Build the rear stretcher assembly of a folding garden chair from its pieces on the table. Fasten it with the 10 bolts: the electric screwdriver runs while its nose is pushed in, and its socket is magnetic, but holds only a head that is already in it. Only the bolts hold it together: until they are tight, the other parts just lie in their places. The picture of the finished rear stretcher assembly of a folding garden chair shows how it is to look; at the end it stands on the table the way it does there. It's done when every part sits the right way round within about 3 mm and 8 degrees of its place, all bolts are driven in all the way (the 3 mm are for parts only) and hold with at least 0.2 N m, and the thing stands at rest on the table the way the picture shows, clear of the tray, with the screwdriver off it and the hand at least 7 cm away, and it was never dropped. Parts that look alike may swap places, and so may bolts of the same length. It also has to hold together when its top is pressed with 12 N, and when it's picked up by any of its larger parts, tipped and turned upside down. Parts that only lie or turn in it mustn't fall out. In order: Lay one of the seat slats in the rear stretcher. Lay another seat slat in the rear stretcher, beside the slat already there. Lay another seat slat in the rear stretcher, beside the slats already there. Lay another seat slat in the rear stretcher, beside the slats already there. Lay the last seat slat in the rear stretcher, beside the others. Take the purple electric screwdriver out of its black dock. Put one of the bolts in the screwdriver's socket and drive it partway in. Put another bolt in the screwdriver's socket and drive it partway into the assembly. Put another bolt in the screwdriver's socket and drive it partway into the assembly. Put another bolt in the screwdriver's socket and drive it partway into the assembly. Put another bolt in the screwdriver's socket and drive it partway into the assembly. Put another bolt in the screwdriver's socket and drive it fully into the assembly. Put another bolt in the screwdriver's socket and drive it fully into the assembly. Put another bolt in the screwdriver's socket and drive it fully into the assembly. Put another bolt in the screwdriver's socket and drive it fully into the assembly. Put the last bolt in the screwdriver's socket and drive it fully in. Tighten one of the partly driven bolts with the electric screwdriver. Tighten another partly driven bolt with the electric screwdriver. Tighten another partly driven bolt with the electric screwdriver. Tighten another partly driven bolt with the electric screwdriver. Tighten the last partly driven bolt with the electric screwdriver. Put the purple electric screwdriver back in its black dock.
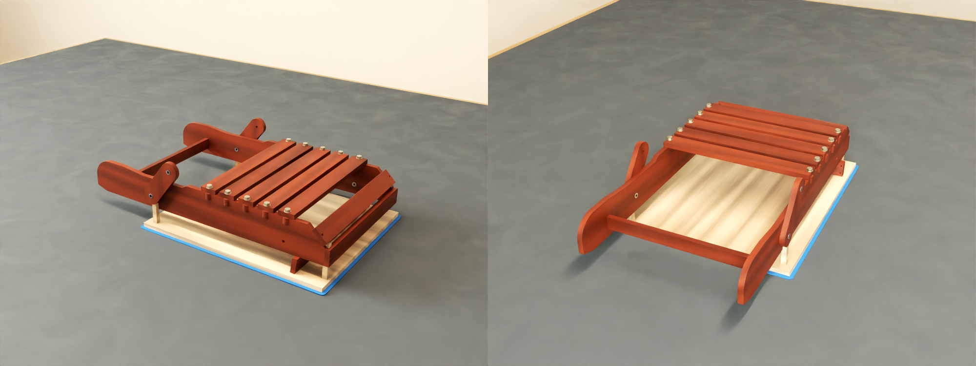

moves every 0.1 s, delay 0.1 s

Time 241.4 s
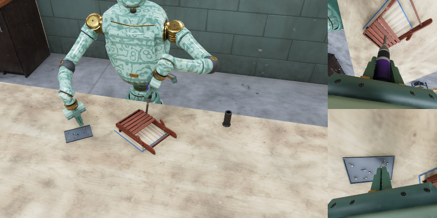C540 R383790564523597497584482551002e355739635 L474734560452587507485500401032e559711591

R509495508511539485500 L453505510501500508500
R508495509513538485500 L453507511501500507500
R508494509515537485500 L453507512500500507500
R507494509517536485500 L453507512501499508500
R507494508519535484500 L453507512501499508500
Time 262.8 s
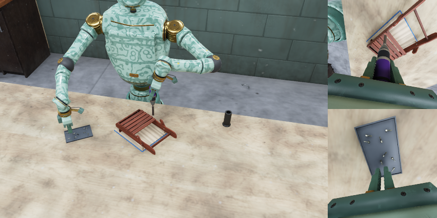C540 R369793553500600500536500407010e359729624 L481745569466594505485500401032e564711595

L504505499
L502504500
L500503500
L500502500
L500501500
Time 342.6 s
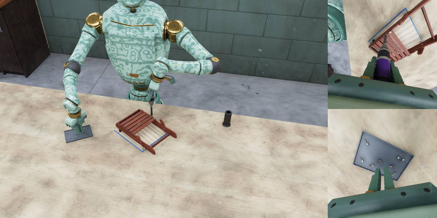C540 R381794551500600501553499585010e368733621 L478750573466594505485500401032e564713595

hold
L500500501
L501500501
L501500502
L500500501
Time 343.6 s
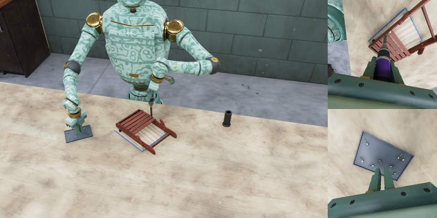C540 R381794551500600501553499585010e368733621 L478750573466594505485500401032e563713595

L501501501
L499501502
hold
hold
hold
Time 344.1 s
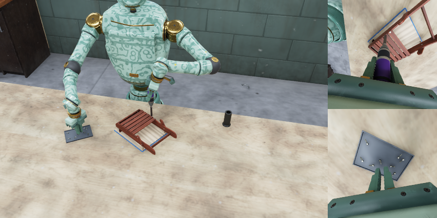C540 R381794551500600501553499585010e368733621 L478750573466594504485499401032e563713595

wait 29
L500499501
L500498501
hold
L499499501
L499500502
L499500502
L499500501
L499500499
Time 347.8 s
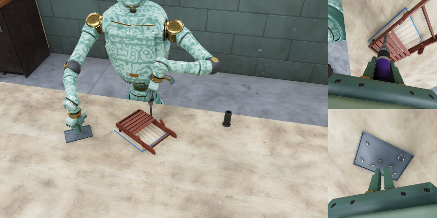C540 R381793551500600501553499585010e368733621 L478750573466594504485499401032e563713595

L501500499
L502500500
L502500501
L501500502
hold
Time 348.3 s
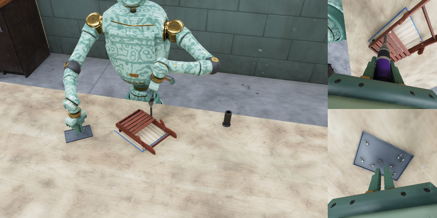C540 R381793551500600501553499585010e368733621 L478750573465594505485500401032e564714595

L499500501
hold
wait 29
L500501500
L500502500
L500503501
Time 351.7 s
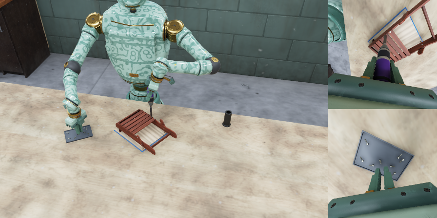C540 R381793551500600501553499585010e368733621 L478750573466594504485499401032e563713595

L501504501
L501505501
hold
hold
L500504500
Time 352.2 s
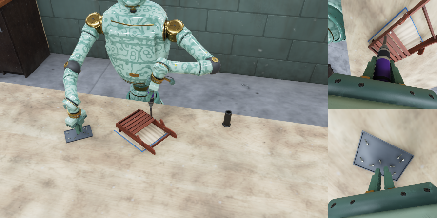C540 R381793551500600501553499585010e368733621 L478751573465594504485499401032e564714595

hold
hold
hold
hold
L500504500
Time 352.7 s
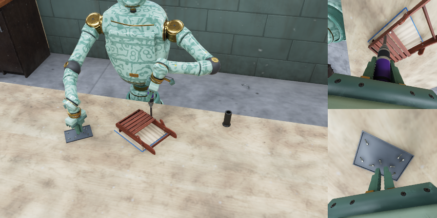C540 R381793551500600501553499585010e368733621 L478751573465594504485499401032e564714595

hold
hold
hold
hold
hold
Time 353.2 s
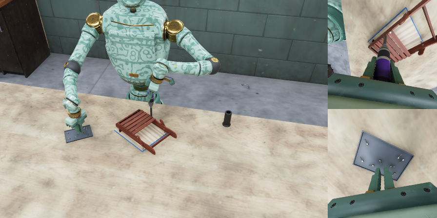C540 R381793551500600501553499585010e368733621 L478751573466594504485499401032e563714595

hold
hold
hold
L500500501
L500498501500499500500
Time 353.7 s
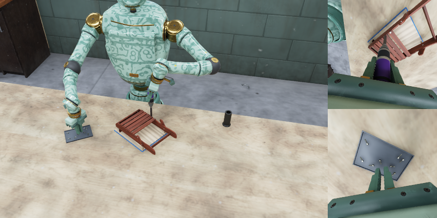C540 R381793551500600501553499585010e368733621 L478752573466594504485499401032e563714595

L500499500500496500500
L500498500500495500500
L500496500
L500494500500500500500
L501494501500503500500
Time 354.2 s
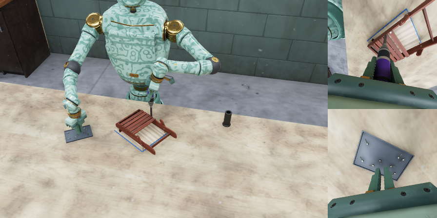C540 R381794551500600501553499585010e368733621 L478751573465594503490499401032e564713595

L501497501500505500500
hold
hold
hold
hold
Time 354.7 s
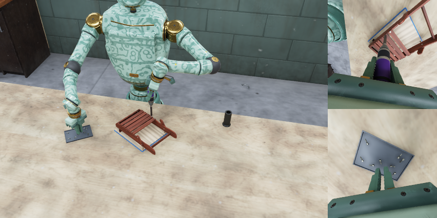C540 R381793551500600501553499585010e368733621 L478749573466594505485499401032e564713595

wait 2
L500491501
L500479501
L500475500
L499479500
L499487501
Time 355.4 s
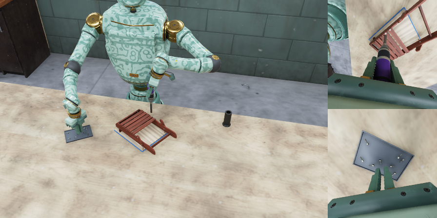C540 R381793551500600501553499585010e368733621 L478743573466594504485499401032e563709594

L500494501
hold
hold
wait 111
R500500501
R498506502
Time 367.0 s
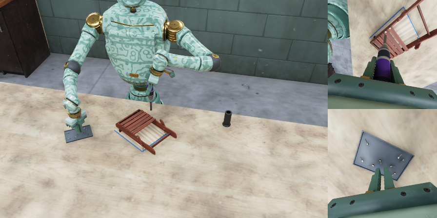C540 R381794551500600501553499585010e368733621 L478740573466594504485499401032e563707593

R496511504
R497512503
R498509501
R499505501
R500503501
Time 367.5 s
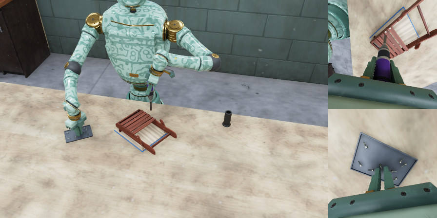C540 R380798552500600501553499585010e368735622 L478740573466594504485499401032e563707593

R500502500
R500501500
hold
hold
R500500500500500500497
hold
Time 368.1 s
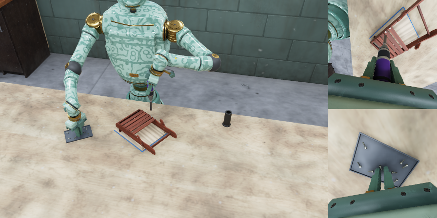C540 R380800552500600501553499585010e368735622 L478740573466594504485499401032e563707593

hold
hold
R500500501500500500495
hold
hold
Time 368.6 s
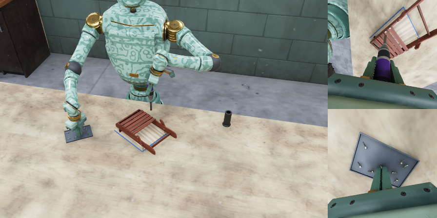C540 R380800552500600501553499585002e368735622 L478740573466594504485499401032e563707593

hold
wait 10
R501496501 L495499500500500501500
R502485501500501499500 L483500501500500503500
R503477503499507497500 L470501501501500506500
R504480507500519493500 L459502502501500509500
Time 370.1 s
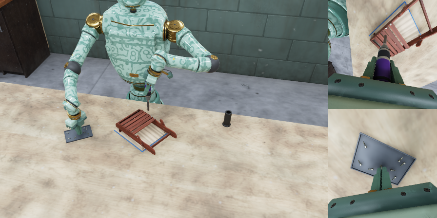C540 R381795552501600500554499584002e367735622 L473740573463593505485499401032e561708592

R506488510501530490500 L452502503501500511500
R506493512502536487500 L448501502501500511500
R506495513504537486500 L447501501502500511500
R506496513506537485500 L448502501502500512500e464524495
R508495513508537485500 L449502501501499512500
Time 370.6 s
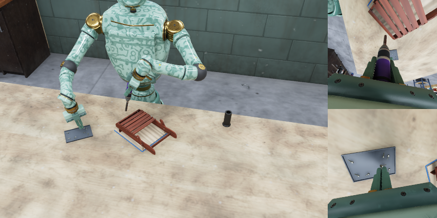C540 R384790558521598497590482539002e360737629 L446742574446584508485500401032e545717585

R508495513510537485500 L449501501501499511500
R507495512511536485500 L449500502501500511500
R507495512513535485500 L451501502501500511500
R507495512515534485500 L456502502501499510500
R507495513516533485500 L467500501500499508500
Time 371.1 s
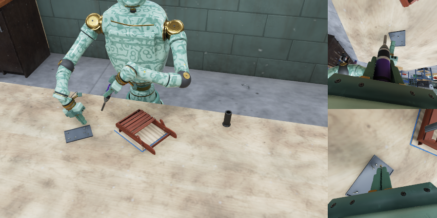C540 R388788565544590494584456468002e353740638 L418744574430571510485500401032e525728585

R506494513517533484500 L479499501500500505500
R507495513519532484500 L491499501500500503500
R507495512521530484500 L498499501
R507494511522529483500e495505514
R507494512523528483500
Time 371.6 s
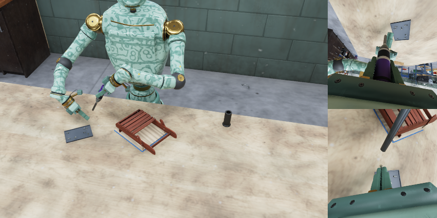C540 R392785571564576491534461414002e348742647 L411744574426566510486499401032e517732586

R507495512524526484500
R506494510523522485500
R506493508519517488500
R506491506513511492500
R506489504506505496500
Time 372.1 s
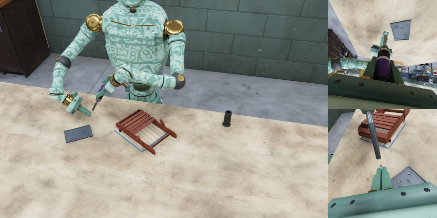C540 R396781576578562488488496401002e345743653 L411744574426566510486499401032e517732586

R506490502502501498500
R503494500
hold
hold
R500499501
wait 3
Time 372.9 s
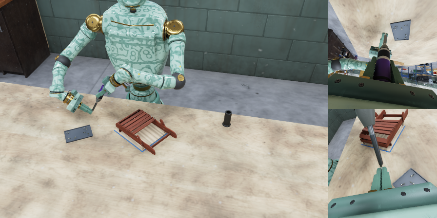C540 R397778576579560488485500401002e344742654 L411744574426566510486499401032e517732586

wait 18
R501499500
R502498499
R502497499
hold
R500498500
R500497500
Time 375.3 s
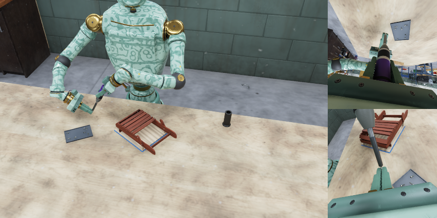C540 R398777576579560489485500401002e344742653 L411744574426566510486499401032e517732586

R501497500
R502498500
R502499501
R502499502
R501498502
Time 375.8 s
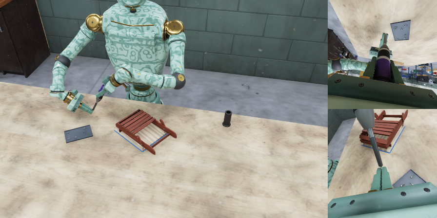C540 R398777576579560489485500401002e344741653 L411744574426567510486499401032e517732586

R500498502
R499498501
R499498499
R500497499
R502498500
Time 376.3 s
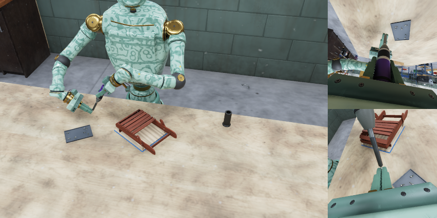C540 R398777576579560489485500401002e344741654 L411744574426566510486499401032e517732586

R503497500
R504496500
R505493500
R506491501
R505491501
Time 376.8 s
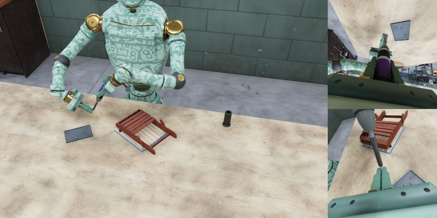C540 R399776576579560489485500401002e343741653 L411743574426567510485499401032e517731586

hold
hold
hold
R502498500
R500501501
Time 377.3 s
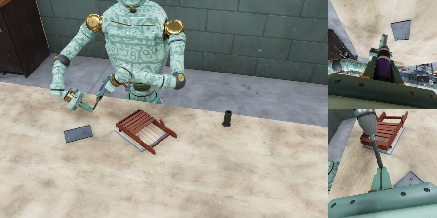C540 R399774576579560488485500401002e343740653 L411743574426567511485500401032e518731586

R500502501
R500502501
hold
hold
hold
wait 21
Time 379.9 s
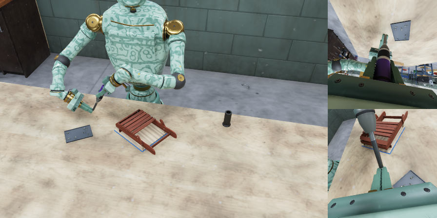C540 R399776576579560488485500401002e343741653 L411744574426567511485500401032e517732586

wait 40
R501500501500500500514
R501500501500500500508
hold
hold
R498498501
R491493502498499501500
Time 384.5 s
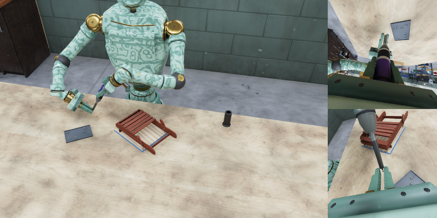C540 R399776576579560488485500401010e343741654 L411744574426566510486499401032e517732586

R484488502495496503500
R487493500486488507500
R494503497477480511500e506504495 L503499501
R500508494472474513500 L515498501500500497500
R501508494472472514500 L528497502499500494500
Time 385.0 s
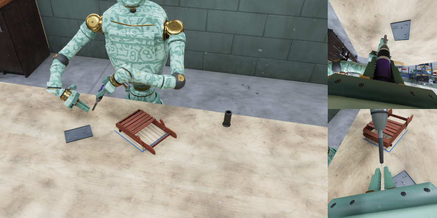C540 R394774576575565489504479402010e342740653 L411744574426566510486499401032e518732586

R500507494473471514500 L541496504499500491500e528488496
R499507494473470514500 L550496505499500488500
R499507494474469513500 L553496504498501487500
R500508494476468513500 L553496503498501487500
R500508494477467513500 L554496502499500487500
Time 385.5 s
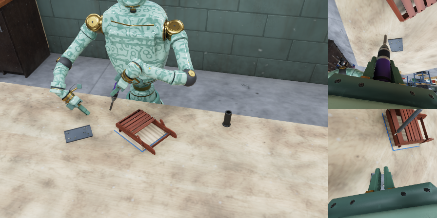C540 R393779572563577491560445442010e348742648 L433743576439579508486499401032e534724584

R499507495478466513500e511504490 L555497502499500487500
R499506495480466513500 L556497503498501488500
R499507494481465513500 L554497504498501488500
R499507494482464513500 L546498503499500489500
R499507495483463513500 L534501502500500491500
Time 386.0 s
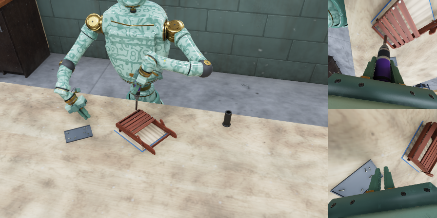C540 R392783569548588494587454515010e353743642 L463742577458591505485499401032e554712588

R499508494485462512500 L519506501500500495500
R499508494486462512500e512502490 L508510501
R499507494488461512500 L502508501
R500507494489461511500
R499506494490460511500
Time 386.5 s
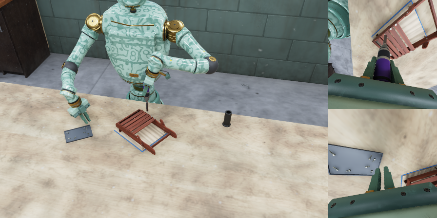C540 R391787566532595496563482575010e359744637 L472745578466594505485500401032e560710591

R498507495492460511500
R499507495494460511500
R499506494495460511500
R499506494496460510500
R498505495498462509500
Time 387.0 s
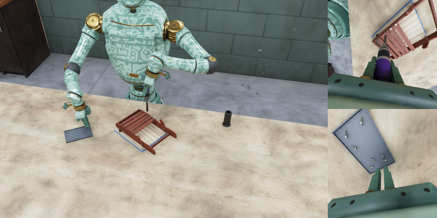C540 R391791561512599500486502599010e364742631 L472745578466594505485500401032e559710591

R499504497499470507500
R499502497499480505500
R500501499500490503500
hold
hold
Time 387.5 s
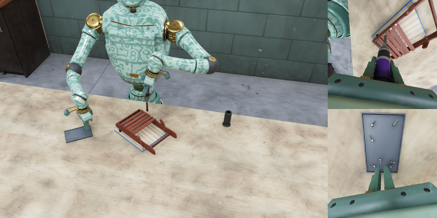C540 R390794559500600501442499581010e367741628 L472745578466594505485500401032e559710591

hold
hold
hold
hold
hold
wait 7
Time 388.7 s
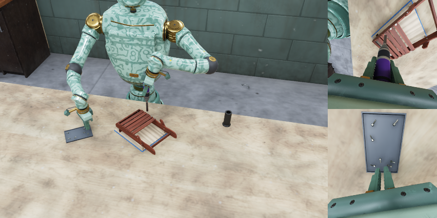C540 R391793559500600501442499581010e367741628 L472745578466594505485500401032e559710591

hold
hold
hold
hold
hold
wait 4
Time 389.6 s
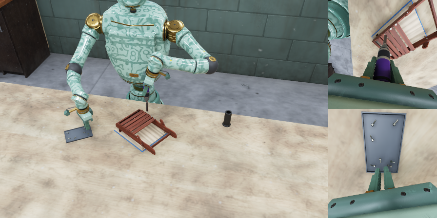C540 R391793559500600501442499581010e367741628 L472745578466594505485500401032e559710591

hold
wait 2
L502500500
L505502500
L506503500
L504504500
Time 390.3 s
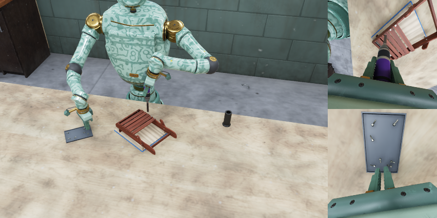C540 R391793559500600501442499581010e367741628 L473746577466594505485500401032e560711592

L501504500
L500503501
L500502501
L501501501e499505501
L501501500
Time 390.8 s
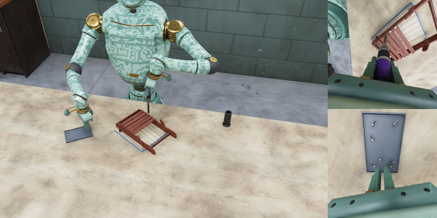C540 R391793559500600501442499581010e367741628 L474748577466594505485500401032e561712593

L500502500
hold
L500502500
hold
hold
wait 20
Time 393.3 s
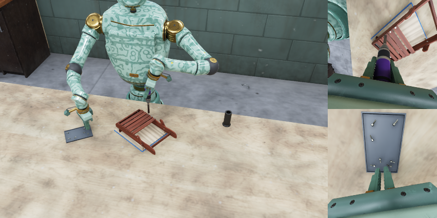C540 R391793559500600501442499581010e367741628 L474749577466594505485500401032e561713593

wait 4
L500500500
L500498500
hold
L500498500
L500499500
L500500500
L501500500
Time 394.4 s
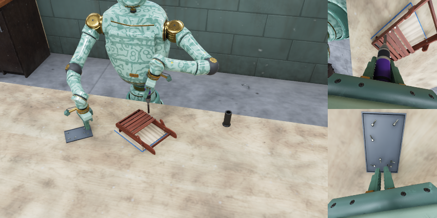C540 R391793559500600501442499581010e367741628 L474748577466594505485500401032e561713593

hold
hold
L501500501
L501500502
L500501502
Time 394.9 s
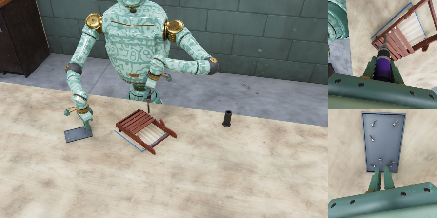C540 R390793559500600501442499581010e367741628 L474748577465594505485500401032e561713593

L499501501500500499500
L498500500
hold
L500500499
L501501500
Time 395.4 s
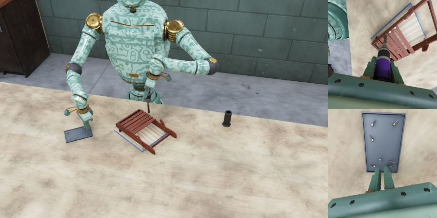C540 R391793559500600501442499581010e367741628 L474748577467594505485500401032e560713592

hold
L501502501
hold
hold
hold
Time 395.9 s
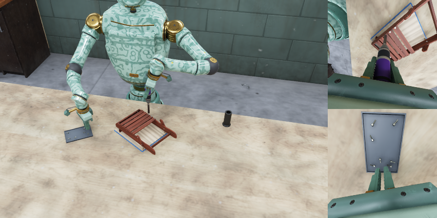C540 R391793559500600501442499581010e367741628 L474749577466594505485499401032e561713593

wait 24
L501500500
L501498500
L501498501
hold
L499498501
L499500501
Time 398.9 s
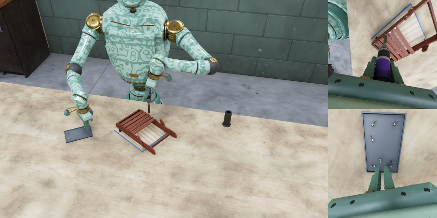C540 R391793559500600501442499581010e367741628 L474748577466594505485500401032e561713593

hold
L501500501
L500500501
hold
L499500502
